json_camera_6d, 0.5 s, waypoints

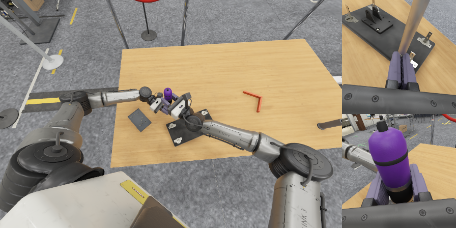R -19 -77 539, -72 -64 27, 69 -67 26, 36. L -21 -11 704, 78 61 11, -56 77 -30, 2. Base. Head 34 68. Camera 1508, 0 -37 -93
{"right": {"position": [-0.019, -0.077, 0.539], "rotation": [-0.016, -0.375, -0.927, 0.694, -0.671, 0.260], "gripper": 0.036}, "left": {"position": [-0.021, -0.011, 0.704], "rotation": [0.275, -0.175, -0.946, -0.557, 0.772, -0.305], "gripper": 0.002}, "base": [0.000, 0.000, 0.000], "head": [0.592, 1.195]}

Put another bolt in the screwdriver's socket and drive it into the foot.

{"right": {"position": [-0.020, -0.076, 0.542], "rotation": [-0.015, -0.375, -0.927, 0.695, -0.671, 0.260], "gripper": 0.000}, "left": {"position": [-0.021, -0.011, 0.704], "rotation": [0.273, -0.174, -0.946, -0.557, 0.773, -0.303], "gripper": 0.000}, "base": [0.000, 0.000, 0.000], "head": [0.592, 1.195]}
